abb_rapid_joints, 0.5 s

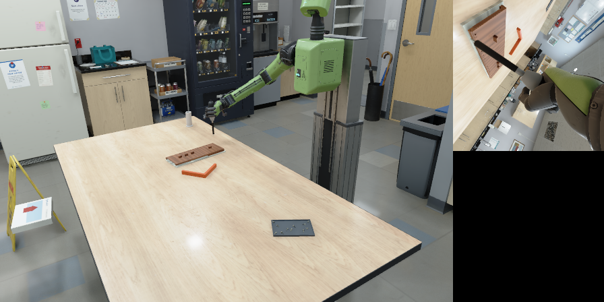R joints -22 60 84 36 -36, 491 -447 191, 98 -18 -7, 18 98 -5, 0, tips 35 63 103, 20 36 70, 6 35 69, -9 32 63. Torso joints 741. Base. Camera 1111 1368 778, -36 -85 -40, -91 40 -4
MoveAbsJ [-22.1,60.2,84.4,36.5,-35.7], vmax, fine, tool0;
g_MoveTo 0.0;
Set_thumb [35.2,62.8,102.9];
Set_index [19.8,36.2,69.7];
Set_middle [6.0,35.4,69.0];
Set_ring [-9.2,32.1,63.2];
Set_torso [741.2];
Set_base [0.0,0.0,0.0];

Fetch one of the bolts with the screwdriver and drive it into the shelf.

MoveAbsJ [-22.3,60.7,87.9,33.9,-35.7], vmax, fine, tool0;
Set_thumb [34.2,65.0,101.6];
Set_index [21.6,44.0,57.1];
Set_middle [6.3,45.3,56.9];
Set_ring [-10.6,44.0,53.5];
Set_base [0.0,0.0,-0.1];
